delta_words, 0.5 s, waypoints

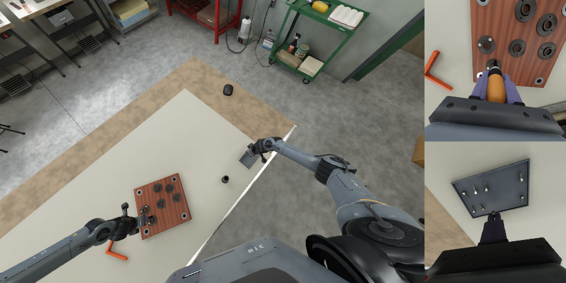R 259 974 299, -14 98 15, -73 0 -68, 3. L -376 867 -119, -1 100 1, 96 0 27, 31. Base. Camera 1023, 0 93 36, 100 0 0

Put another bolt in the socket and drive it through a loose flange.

R right 1 up 8 tipaway 0 close 2 L right 1 down 5 tipaway 0 close 31 B500500500
